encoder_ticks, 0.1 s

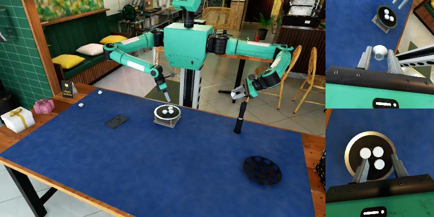R joints 86 32 -102 119 -100 55 -35, 448 6 181, 0 41 -91, 83 51 23, 52. L joints 95 89 -99 102 -39 77 -57, 465 427 317, 0 -78 -62, -88 -29 37, 36. Torso joints 676. Base. Camera 1598 478 915, -76 -34 -55, -40 91 0
3022,2409,884,3407,905,2670,1649,52,3127,3061,923,3204,1600,2929,1395,36,676,0,0,2048

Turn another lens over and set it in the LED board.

2999,2468,931,3428,944,2586,1558,52,3115,3043,935,3238,1672,2878,1430,26,675,0,0,2048
